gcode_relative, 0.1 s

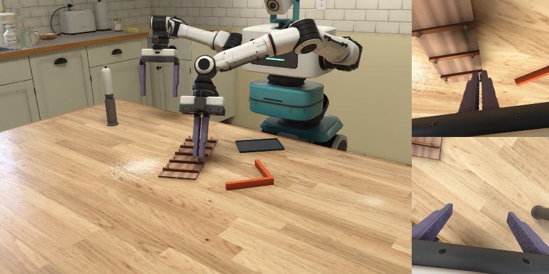R 425 -328 889, 22 11 -97, 45 -89 0, 117. L 652 69 815, 43 22 -88, -45 89 0, 6. Base. Camera 1455 799 1275, -71 -62 -35, -65 76 -3

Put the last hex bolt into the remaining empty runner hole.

T2 G91 G1 X5.0 Y-0.4 Z-3.8 A0.7 B-1.4 C0.0 S3.4
